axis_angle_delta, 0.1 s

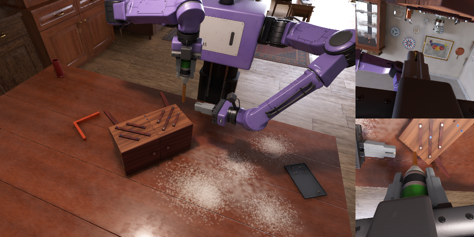R 427 -35 363, 0 -1 -100, 26 -97 1, 37. L 426 26 230, -10 -98 -14, 99 -10 0, 2. Base. Camera 1066 182 785, -68 -25 -69, -38 93 3

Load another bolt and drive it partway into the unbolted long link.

right position: -0.2 3.2 1.7; rotation: 0.92 -0.39 -0.05 0.4; gripper: 2.7
left position: 0.0 -0.1 0.0; rotation: 0.63 -0.75 0.20 0.2; gripper: 0.0
base: 0.0 0.0 0.0
